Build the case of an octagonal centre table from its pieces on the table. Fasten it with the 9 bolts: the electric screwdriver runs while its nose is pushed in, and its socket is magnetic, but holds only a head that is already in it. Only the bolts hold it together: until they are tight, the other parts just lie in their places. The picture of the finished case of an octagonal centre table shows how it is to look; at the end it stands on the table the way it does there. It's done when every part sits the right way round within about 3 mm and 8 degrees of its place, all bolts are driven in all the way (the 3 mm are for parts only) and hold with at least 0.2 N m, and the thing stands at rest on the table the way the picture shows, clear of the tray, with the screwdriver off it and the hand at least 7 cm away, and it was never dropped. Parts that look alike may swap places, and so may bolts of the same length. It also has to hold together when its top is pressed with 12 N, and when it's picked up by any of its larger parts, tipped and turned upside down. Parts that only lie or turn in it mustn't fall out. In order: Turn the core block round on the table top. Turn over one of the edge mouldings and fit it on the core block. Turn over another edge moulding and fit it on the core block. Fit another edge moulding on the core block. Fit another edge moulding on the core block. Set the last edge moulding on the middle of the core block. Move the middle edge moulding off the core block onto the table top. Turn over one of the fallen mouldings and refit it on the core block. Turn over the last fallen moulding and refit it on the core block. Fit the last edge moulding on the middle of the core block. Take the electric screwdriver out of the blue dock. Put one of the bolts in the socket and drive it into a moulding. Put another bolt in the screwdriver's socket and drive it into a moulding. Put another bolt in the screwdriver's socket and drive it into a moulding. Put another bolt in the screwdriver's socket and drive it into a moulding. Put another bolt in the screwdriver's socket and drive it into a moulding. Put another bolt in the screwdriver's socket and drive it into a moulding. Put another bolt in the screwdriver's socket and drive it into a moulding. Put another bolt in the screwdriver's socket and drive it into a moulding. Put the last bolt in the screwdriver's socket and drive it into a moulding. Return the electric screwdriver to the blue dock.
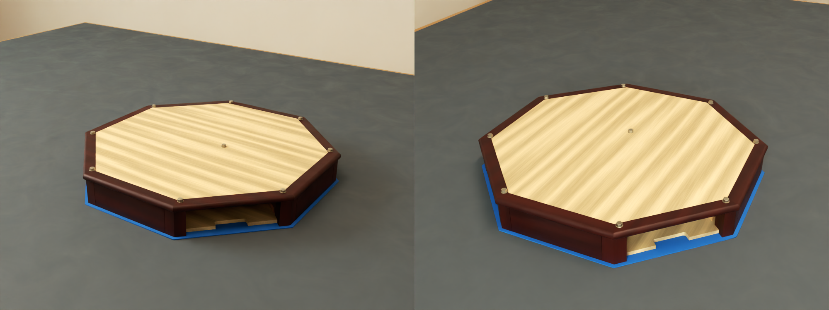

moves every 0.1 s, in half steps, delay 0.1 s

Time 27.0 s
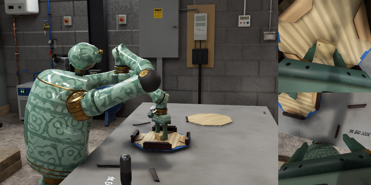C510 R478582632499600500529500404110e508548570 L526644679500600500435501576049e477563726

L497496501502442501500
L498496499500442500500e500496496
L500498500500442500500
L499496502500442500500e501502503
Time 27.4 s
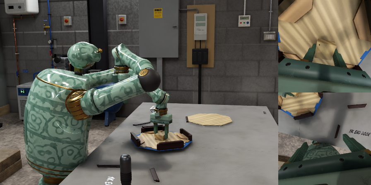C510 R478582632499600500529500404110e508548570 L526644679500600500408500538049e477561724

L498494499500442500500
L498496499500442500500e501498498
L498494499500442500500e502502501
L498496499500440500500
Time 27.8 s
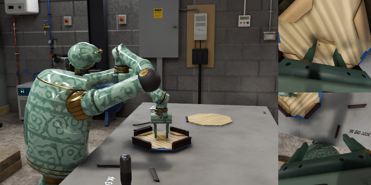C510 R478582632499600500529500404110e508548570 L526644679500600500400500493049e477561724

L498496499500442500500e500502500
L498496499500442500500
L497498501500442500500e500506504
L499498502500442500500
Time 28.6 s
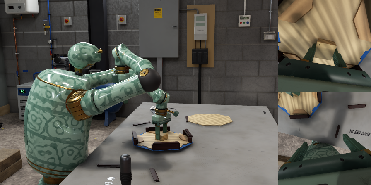C510 R478582632499600500529500404110e508548570 L526645679499600500446499416049e477561724

L499506497498484499500
L496508498500492500500
L498508499
L498506499
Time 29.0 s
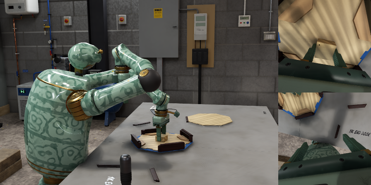C510 R478582632499600500529500404110e508548570 L526647679499600499453499412049e478562724

hold
L498498499
L498498499
hold
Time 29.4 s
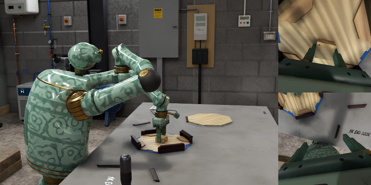C510 R478582632499600500529500404110e508548570 L526648679499600500453500412049e478562723

L498498499497498501500
hold
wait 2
L498500499497498501524
hold
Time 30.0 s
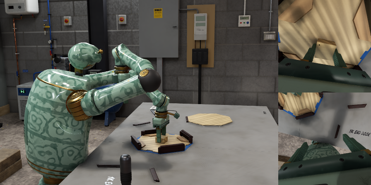C510 R478582632499600500529500404110e508548570 L526648679499600500453500412070e478563723

hold
hold
L498494499500500500500
L500484500
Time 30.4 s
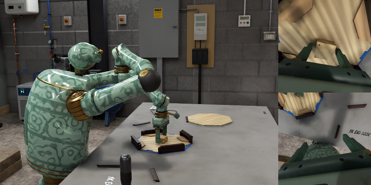C510 R478582632499600500529500404110e508548570 L526648679499600499454499411073e478563724

L500470500
L500454500
L499442502
L499438502
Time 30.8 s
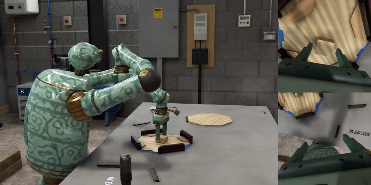C510 R478582632499600500529500404110e508548570 L526641679499600499454499411073e476557725

L497448501
L498464499
L498480499
L498492499
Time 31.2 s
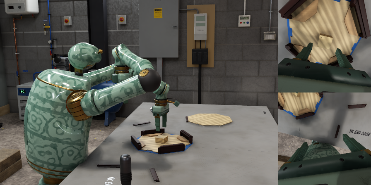C510 R478582632499600500529500404110e508548570 L526631679499600499454499411073e475553725

hold
hold
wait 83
L500498500498500499476
L496500507498498499500
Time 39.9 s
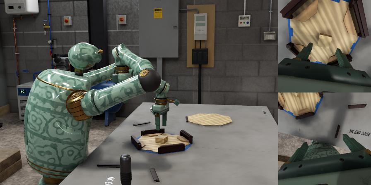C510 R478582632499600500529500404110e508548570 L526630679499600499454499411073e475553725

L492500519500494500500
L488500539500486500500
L482498558500480500500e480498553
L477498576500476500500
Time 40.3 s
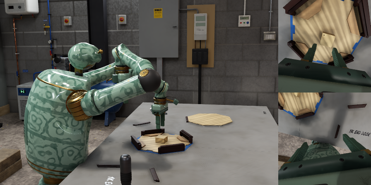C510 R478582632499600500529500404110e508548570 L524631685500600499460499408049e472552733

L476502590500474500500
L476502594500472500500
L475502593501470503500
L474500590501470503500e457508563
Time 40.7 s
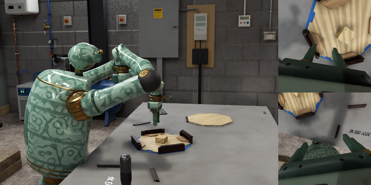C510 R478582632499600500529500404110e508548570 L519631705500600498480498402049e463551748

L475500589500470500500
L473502592500470500500
L474502595502470501500e450514555
L474500595502470501500e446524557
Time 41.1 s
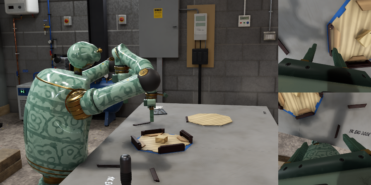C510 R478582632499600500529500404110e508548570 L513631728500600498506498400049e452554761

L471498596502472501500
L470498593502470501500
L472494589500470500500e448516538
Re499496497 L470498589500470500500
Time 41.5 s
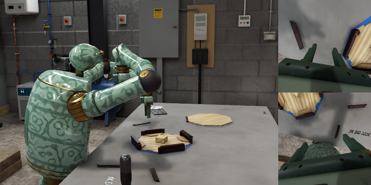C510 R479581632499600500529500404110e508549570 L507631746500600499526499403049e440558771

L475500589502472501500e453518527
L478504579502476501500
L480520566502478501500
L492526544501484498500
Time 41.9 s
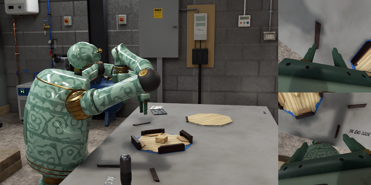C510 R478582632499600500529500404110e508548570 L501633766500600499547499412049e431562776

L496532520500492500500
L497530510
L499522502
L499512497
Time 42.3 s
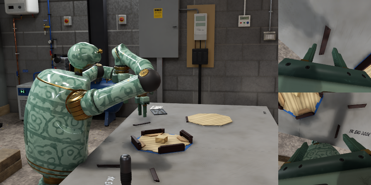C510 R478582632499600500529500404110e508548570 L501640769500600499550499413049e431565777

hold
hold
hold
hold
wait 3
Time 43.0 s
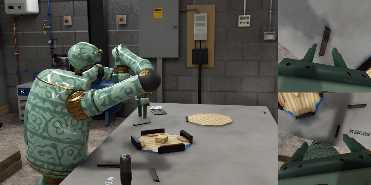C510 R478582632499600500529500404110e508548570 L501640769500600499550499413049e432565777

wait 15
L500500500501500498484
L504504502
L507510504500500500500
L514520508
L521528511
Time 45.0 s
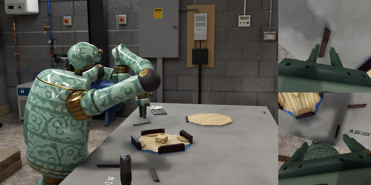C510 R478582632499600500529500404110e508548570 L502642769500600499550499413033e434566776

L521532511
L517530511
L511524508
L506518506
